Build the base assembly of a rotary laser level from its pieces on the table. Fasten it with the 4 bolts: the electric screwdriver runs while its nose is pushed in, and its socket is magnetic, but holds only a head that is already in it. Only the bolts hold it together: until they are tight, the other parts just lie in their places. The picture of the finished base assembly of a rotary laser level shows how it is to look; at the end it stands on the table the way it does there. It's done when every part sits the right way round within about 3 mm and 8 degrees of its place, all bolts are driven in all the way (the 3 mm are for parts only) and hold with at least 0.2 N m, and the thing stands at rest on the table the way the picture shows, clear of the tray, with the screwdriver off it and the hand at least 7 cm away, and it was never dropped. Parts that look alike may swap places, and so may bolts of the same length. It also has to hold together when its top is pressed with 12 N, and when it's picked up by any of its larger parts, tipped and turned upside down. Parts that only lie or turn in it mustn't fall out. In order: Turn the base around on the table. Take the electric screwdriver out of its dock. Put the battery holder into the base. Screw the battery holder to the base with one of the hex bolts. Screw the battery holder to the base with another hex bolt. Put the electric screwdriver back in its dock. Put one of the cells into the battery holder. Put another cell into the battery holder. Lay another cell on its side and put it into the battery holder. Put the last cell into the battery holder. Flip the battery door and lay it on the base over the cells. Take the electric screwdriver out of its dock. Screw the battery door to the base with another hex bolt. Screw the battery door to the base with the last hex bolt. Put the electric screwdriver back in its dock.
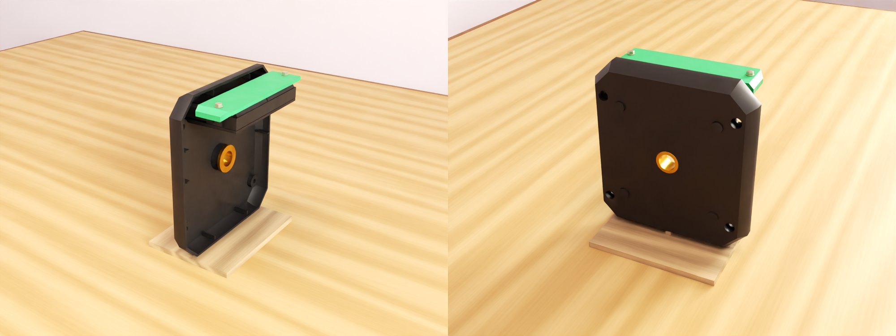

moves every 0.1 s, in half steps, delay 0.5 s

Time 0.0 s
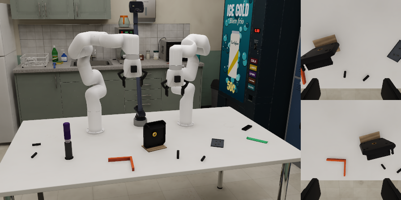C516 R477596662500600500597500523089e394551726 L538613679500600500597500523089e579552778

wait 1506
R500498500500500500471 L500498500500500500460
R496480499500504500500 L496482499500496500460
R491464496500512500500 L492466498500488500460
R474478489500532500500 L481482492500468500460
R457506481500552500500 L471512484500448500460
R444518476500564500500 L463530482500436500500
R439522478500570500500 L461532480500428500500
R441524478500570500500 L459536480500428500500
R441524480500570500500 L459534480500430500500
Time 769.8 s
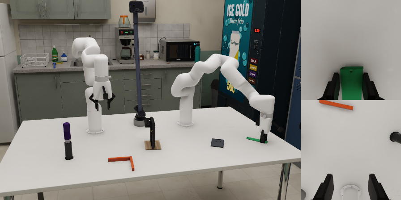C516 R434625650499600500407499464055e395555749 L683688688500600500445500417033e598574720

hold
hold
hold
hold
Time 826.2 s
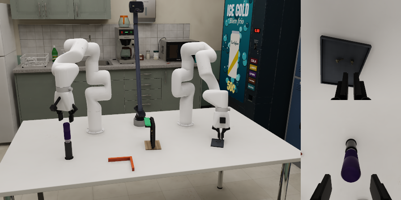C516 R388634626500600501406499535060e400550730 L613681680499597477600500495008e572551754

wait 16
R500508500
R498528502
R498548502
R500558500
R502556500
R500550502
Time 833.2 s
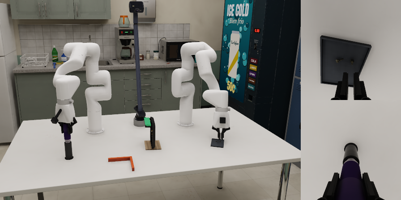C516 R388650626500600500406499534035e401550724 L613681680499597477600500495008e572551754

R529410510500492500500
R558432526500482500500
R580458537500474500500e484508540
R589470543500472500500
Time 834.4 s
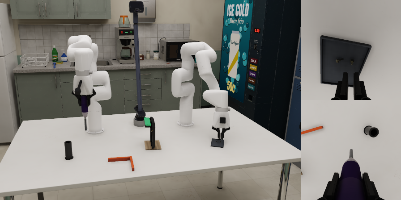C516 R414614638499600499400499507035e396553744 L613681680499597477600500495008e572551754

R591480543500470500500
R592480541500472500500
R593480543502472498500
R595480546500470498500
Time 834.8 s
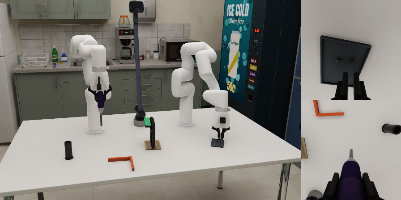C516 R435611648499600500401499484035e394554747 L613681680499597477600500495008e572551754

R593480545500470500500
R589480544500472500500
R589482543500472498500
R591484543500470500500
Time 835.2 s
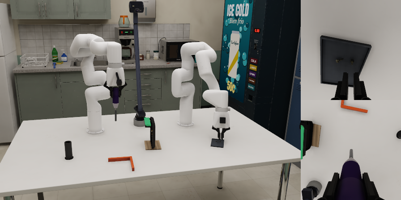C516 R455607658499600500407499463035e394554745 L613681680499597477600500495008e572551754

R591488545500470500500
R594490550500470498500
R592490547500472498500
R589492543500474500500
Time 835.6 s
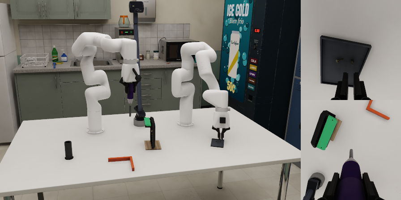C516 R478602669499600500419499441035e399551738 L613681680499597477600500495008e572551754

R580492539500476500500
R569492534500478500500
R554492525500484498500
R547494522500486498500
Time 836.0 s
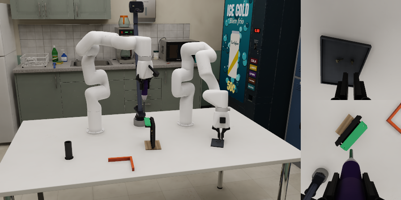C516 R496600678499600500433499426035e405550732 L613681680499597477600500495008e572551754

R528496512500492500500
hold
R500496498
hold
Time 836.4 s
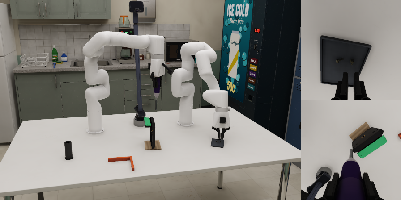C516 R514599687499600500448499415035e415551724 L613681680499597477600500495008e572551754

hold
hold
hold
hold
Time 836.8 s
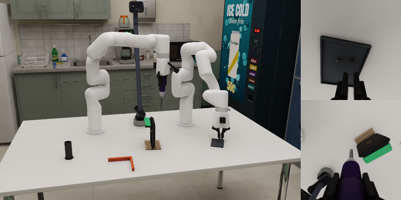C516 R520598690499600500454499411035e420552721 L613681680499597477600500495008e572551754

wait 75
L500506500498498500500
L502518500494492499500
L501526504494490501500
L502522502
L502514500
L500508500
L498506502
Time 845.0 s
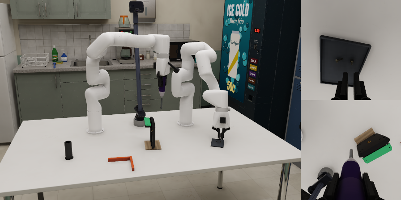C516 R520598690499600500453500412035e420552721 L613682680499597476600500497008e573551752

hold
L498502500
L500502498
hold
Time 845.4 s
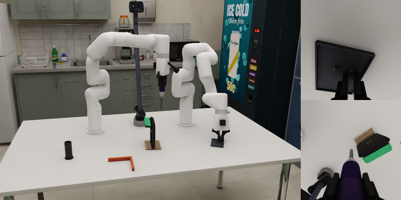C516 R520598690499600500453500412035e420552721 L613686680499597474600501500008e575552749

L500502500
L500502500500498500492
hold
hold
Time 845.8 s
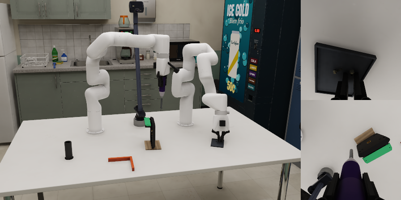C516 R520598690499600500453500412035e420552721 L613686681500597474600501500008e575552748

hold
hold
L500496502
hold
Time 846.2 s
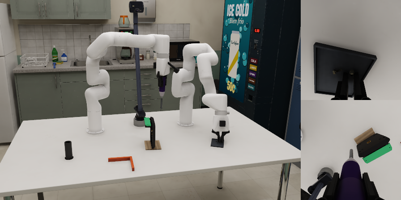C516 R520598690499600500453500412035e420552721 L613687680500597474600500501008e575553748

L500504498
hold
hold
hold
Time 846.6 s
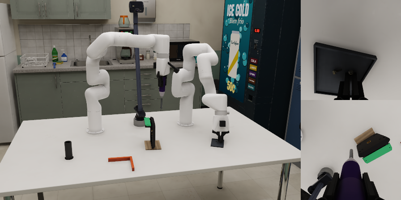C516 R520598690499600500453500412035e420552721 L613687680500597474600500501002e575553748

hold
hold
hold
hold
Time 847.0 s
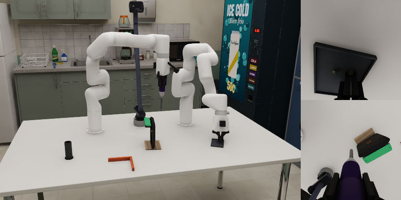C516 R520598690499600500453500412035e420552721 L613687680500597474600500501002e575553748

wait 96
R506500499 L500494502500502500500
R525502499500498500500 L498474502
R535508499 L494456501500510500500
R525516499500498500500 L484460501502532498500
R508520500 L471474504504552499500
R502512500 L461478502502562500500
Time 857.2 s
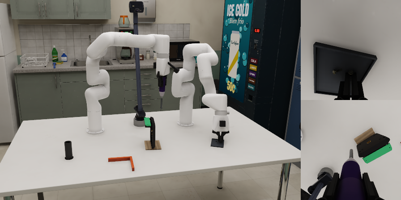C516 R520598690499600500453500412035e420552721 L613687680500597474600500501002e575553748

L459484502500566500500
L458488504498566502500
R500498500 L458486504496566501500
L460486504493566503500
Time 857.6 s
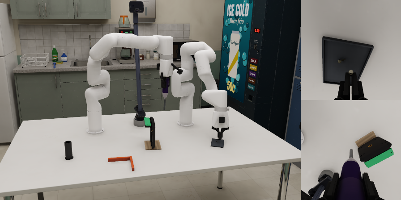C516 R525600689499600500454499411035e424553718 L611680681498597475599500490002e571551755

L460486504493566503500
L462486505491564502500
L461484502489566504500
L458488504487564505500
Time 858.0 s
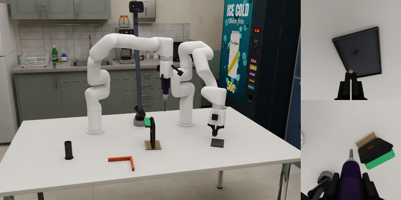C516 R526602689500600500455500411035e424553718 L602676682487597479583499444002e568550760

L460488504485564505500
L460486504482564507500
L461486502482562507500
L460486504480562506500
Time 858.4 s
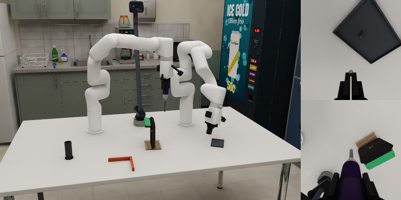C516 R526602689500600500455500411035e424553718 L593673683476596482546495411002e566550764

L460486504478562508500
L460486504476562509500
L460486504476560509500
L460488504471560511500
